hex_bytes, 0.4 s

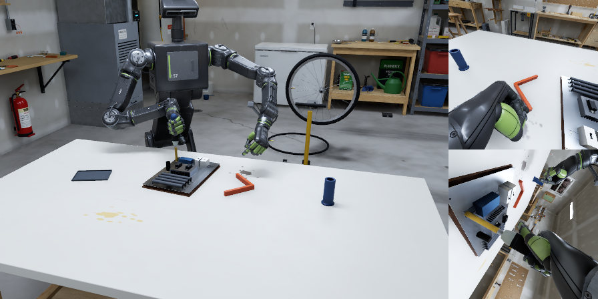R -243 557 1610, -46 27 -85, 89 4 -46, 0, tips 65 97 78, 21 31 70, 5 29 60, -11 28 55, -27 37 70. L 90 618 1557, -63 77 -8, -25 -10 96, 0, tips 21 -44 80, 17 -47 124, 6 -44 74, -10 -40 66, -22 -38 60. Base. Camera 1476, 0 36 93, 100 0 0

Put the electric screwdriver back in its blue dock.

7847FB7BD800800800FEA8008008008008008008008008008008008008008008007FC7F9804800800800FFF800800800800800800800800800800800800800800800800800800
